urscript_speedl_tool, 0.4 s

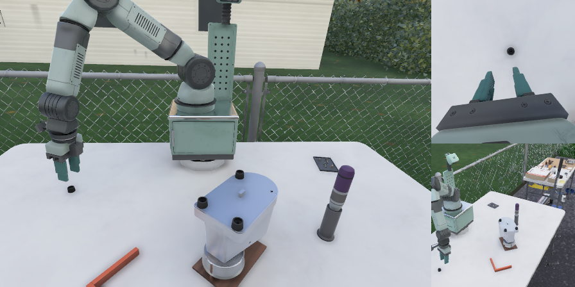R -447 449 645, -13 99 3, 17 0 98, 42. Camera 551, 2 45 89, 100 -4 0

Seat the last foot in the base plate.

speedl(in_tool([0.067, 0.059, 0.138, 0.00, -0.29, 0.06]), a=5)
rq_move(142)
